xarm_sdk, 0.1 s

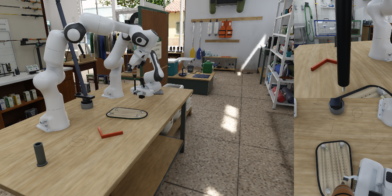R 442 51 362, -57 -2 -82, -2 100 0, 33. L 443 59 156, -26 -97 0, -97 26 0, 18. Camera 1134 -1221 605, -40 86 -32, 91 42 -2
right.set_servo_cartesian([441.8, 51.1, 361.9, -179.7, -34.7, -178.9])
right.set_gripper_position(348)
left.set_servo_cartesian([443.4, 59.2, 156.5, 178.1, -89.9, -102.9])
left.set_gripper_position(186)

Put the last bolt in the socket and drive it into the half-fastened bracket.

right.set_servo_cartesian([434.1, 49.8, 379.3, -179.7, -34.7, -178.9])
right.set_gripper_position(242)
left.set_servo_cartesian([443.5, 61.1, 154.0, 172.0, -89.7, -96.8])
